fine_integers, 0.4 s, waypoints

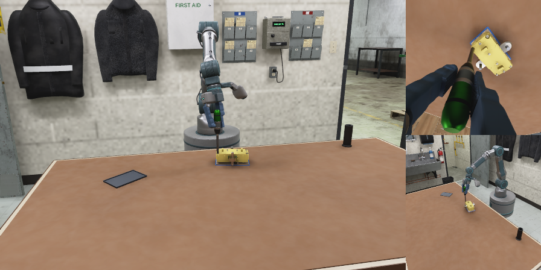R 486 215 182, 21 25 -95, -75 66 1, 30. Base. Camera 1818 651 550, -89 -35 -28, -36 93 -2
48629,21503,18208,-11666,25856,2014,2957,0,0,0

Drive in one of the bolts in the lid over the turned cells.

48644,21514,17651,-11697,25930,1969,42,-1,-2,0
